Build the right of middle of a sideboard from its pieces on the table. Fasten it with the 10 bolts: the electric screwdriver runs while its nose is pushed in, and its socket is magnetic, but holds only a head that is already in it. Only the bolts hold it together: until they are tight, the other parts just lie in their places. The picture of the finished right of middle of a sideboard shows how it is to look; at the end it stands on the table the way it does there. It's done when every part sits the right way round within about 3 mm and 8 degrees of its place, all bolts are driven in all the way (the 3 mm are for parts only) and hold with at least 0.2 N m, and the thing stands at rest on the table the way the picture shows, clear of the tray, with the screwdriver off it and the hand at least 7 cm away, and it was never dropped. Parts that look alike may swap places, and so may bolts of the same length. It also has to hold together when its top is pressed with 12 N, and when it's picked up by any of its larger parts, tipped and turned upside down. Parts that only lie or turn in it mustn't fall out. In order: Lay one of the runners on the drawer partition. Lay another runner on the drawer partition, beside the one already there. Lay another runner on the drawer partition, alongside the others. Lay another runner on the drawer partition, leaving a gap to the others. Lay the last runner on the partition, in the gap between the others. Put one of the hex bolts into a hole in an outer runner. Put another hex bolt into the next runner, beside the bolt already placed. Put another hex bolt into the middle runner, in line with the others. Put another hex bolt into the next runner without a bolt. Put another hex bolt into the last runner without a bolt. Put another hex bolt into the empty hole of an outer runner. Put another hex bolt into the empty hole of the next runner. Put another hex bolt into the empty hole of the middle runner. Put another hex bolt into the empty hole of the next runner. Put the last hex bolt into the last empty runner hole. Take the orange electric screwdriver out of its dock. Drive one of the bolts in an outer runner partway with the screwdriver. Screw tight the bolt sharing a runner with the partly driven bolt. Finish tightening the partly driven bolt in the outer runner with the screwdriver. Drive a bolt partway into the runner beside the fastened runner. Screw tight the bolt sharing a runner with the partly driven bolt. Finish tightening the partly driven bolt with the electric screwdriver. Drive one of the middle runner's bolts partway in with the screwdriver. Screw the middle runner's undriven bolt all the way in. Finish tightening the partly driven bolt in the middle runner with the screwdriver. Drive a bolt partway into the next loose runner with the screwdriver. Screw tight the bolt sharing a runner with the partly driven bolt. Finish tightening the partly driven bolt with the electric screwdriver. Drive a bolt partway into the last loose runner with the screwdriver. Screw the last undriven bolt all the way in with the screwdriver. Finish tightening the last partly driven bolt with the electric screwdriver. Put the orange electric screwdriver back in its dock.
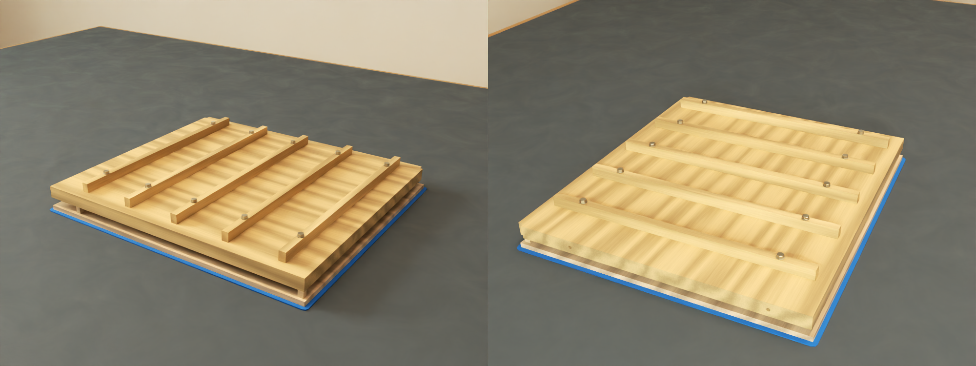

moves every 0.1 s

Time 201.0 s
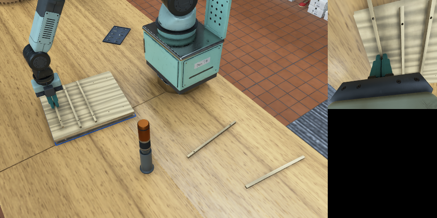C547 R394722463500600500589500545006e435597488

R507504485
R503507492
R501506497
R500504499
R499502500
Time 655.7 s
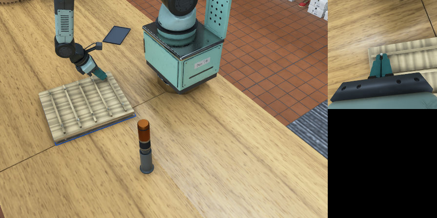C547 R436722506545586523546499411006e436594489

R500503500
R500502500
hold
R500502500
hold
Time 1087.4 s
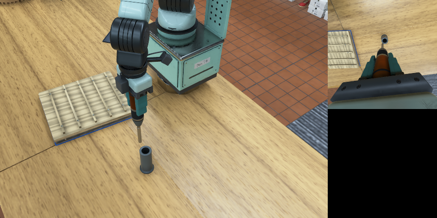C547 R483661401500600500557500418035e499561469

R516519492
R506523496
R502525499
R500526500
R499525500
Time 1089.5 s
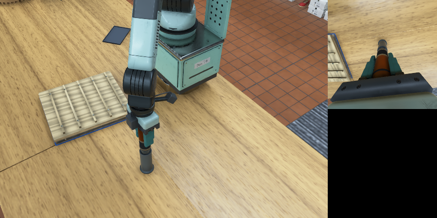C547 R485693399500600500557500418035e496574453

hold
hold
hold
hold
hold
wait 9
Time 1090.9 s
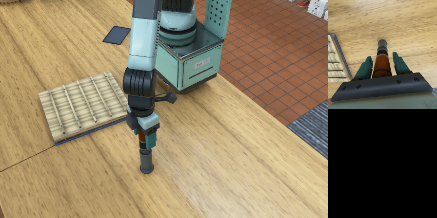C547 R485693399500600500557500418058e496574453

R500495500
R500486500
R500476501
R500469501
R499465501
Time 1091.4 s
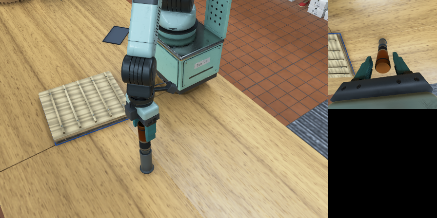C547 R485682400500600500557500418058e497570458

R498460500
R499462500
R500466500
R500474500
R500480499
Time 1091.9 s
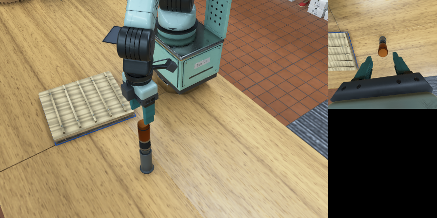C547 R485664400500600500557500418058e499562467

R500486499
hold
hold
hold
hold
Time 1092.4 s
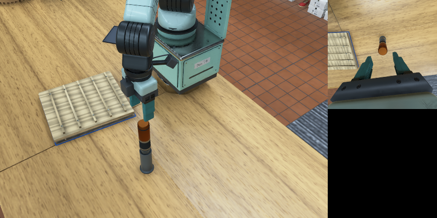C547 R485662400500600500557500418058e500561468

hold
hold
hold
hold
hold
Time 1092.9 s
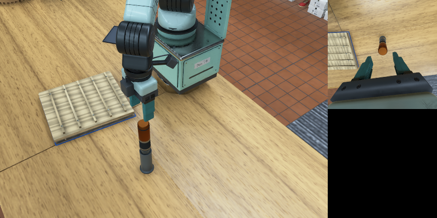C547 R485662400500600500557500418058e500561468

done
